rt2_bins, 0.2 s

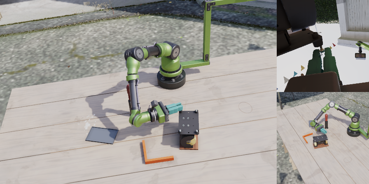R 380 -30 137, -21 98 -2, -98 -21 4, 8. Camera 1516 -245 1210, -77 2 -64, 11 99 -11

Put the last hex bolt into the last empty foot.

0 129 125 128 128 128 128 255
